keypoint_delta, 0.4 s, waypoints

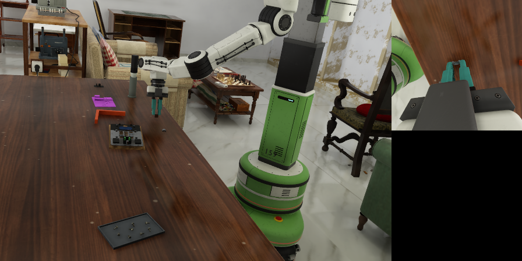R -109 598 1719, 6 96 -27, -98 1 -20, 16. Base. Camera 629, 5 36 93, 99 -13 0

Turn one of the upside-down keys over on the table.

R493524541497470430528469437 B500500500
